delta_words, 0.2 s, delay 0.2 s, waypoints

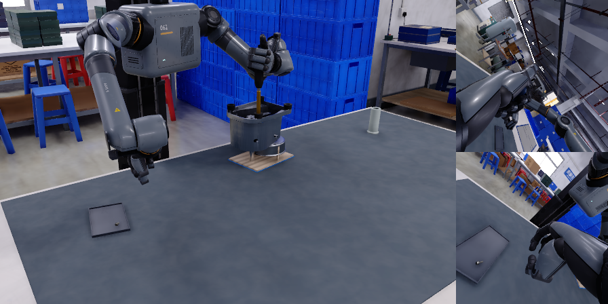R -233 498 1004, -1 99 17, -40 -16 90, 1, tips 18 34 107, 25 59 109, 6 44 75, -13 40 67. L 38 210 1275, -93 -24 -30, -32 6 95, 0, tips 68 -95 79, 24 -33 67, 6 -30 60, -12 -29 54. Base. Camera 613, 0 39 92, 100 0 0

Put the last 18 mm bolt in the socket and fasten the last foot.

R left 41 down 37 near 30 tipnear 5 ccw 17 tipright 2 open 1t500500500i499500500m500500500r500500500 L right 2 down 4 cw 1 tipleft 1t499500500i500497496m500497498r500498496 B500500500
